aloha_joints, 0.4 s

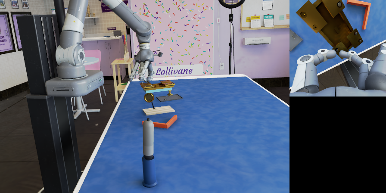R joints -88 20 -56 127 -12 53 119, 402 177 167, 8 -26 -96, -22 -95 24, 7, tips 0 -16 158, 30 124 157, 0 14 160, -30 123 158. Torso joints 712. Base. Camera 780 -1210 504, -26 92 -28, 96 26 -6
[-1.531, 0.357, -0.974, 2.220, -0.202, 0.928, 2.083, 0.05, 0.000, -0.016, 0.158, 0.030, 0.124, 0.157, 0.000, 0.014, 0.160, -0.030, 0.123, 0.158, 0.712, 0.000, 0.000, 0.000]

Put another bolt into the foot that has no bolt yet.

[-1.582, 0.297, -1.020, 2.202, -0.281, 1.004, 2.098, 0.05, 0.000, -0.017, 0.158, 0.030, 0.124, 0.157, 0.000, 0.014, 0.160, -0.030, 0.125, 0.156, 0.712, 0.000, 0.000, 0.000]
